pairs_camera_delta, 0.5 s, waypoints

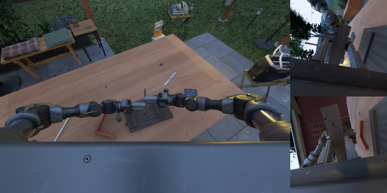R 8 22 683, -100 -1 -1, -1 50 86, 29. L -11 61 661, 100 0 0, 0 50 87, 46. Base. Head 0 60. Camera 744, 0 -50 -87

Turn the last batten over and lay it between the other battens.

R: position x=-1 y=+3 z=+2 rotation rx=+0.5 ry=+3.1 rz=-1.8 grip=-12 | L: position x=-56 y=+5 z=-2 rotation rx=+0.0 ry=-1.7 rz=+1.0 | head pan=+0.1 tilt=-0.1
